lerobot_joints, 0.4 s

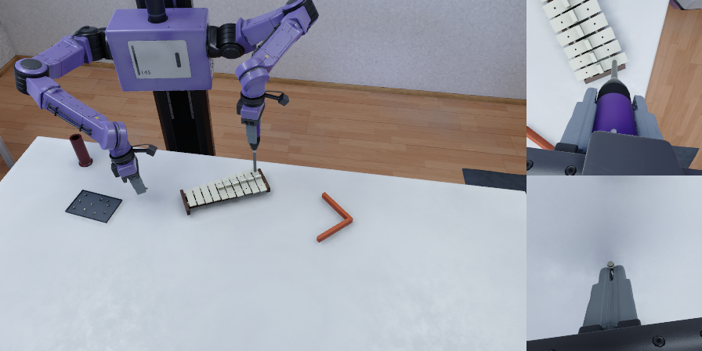R joints 101 24 71 86 81 77 -69, 553 -36 51, 9 18 -98, 96 26 13, 2. L joints 154 56 31 107 -31 -98 -43, 468 323 191, 1 -1 -100, -97 25 -1, 37. Torso joints 629. Base. Camera 1466 341 1040, -70 1 -72, 2 100 -1
{"right_j1.pos": 101.1, "right_j2.pos": 24.2, "right_j3.pos": 70.9, "right_j4.pos": 86.3, "right_j5.pos": 81.0, "right_j6.pos": 76.5, "right_j7.pos": -68.8, "right_grip.pos": 2, "left_j1.pos": 154.4, "left_j2.pos": 55.6, "left_j3.pos": 30.7, "left_j4.pos": 107.2, "left_j5.pos": -30.7, "left_j6.pos": -97.7, "left_j7.pos": -43.3, "left_grip.pos": 40, "t1.pos": 629.3, "forward.pos": 0.0, "left.pos": 0.0, "turn_left.pos": 0.0}

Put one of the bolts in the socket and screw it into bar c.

{"right_j1.pos": 89.7, "right_j2.pos": 15.6, "right_j3.pos": 82.9, "right_j4.pos": 77.0, "right_j5.pos": 89.1, "right_j6.pos": 64.3, "right_j7.pos": -59.1, "right_grip.pos": 0, "left_j1.pos": 153.5, "left_j2.pos": 55.1, "left_j3.pos": 30.9, "left_j4.pos": 105.8, "left_j5.pos": -30.3, "left_j6.pos": -97.5, "left_j7.pos": -44.2, "left_grip.pos": 31, "t1.pos": 629.3, "forward.pos": 0.0, "left.pos": 0.0, "turn_left.pos": 0.0}
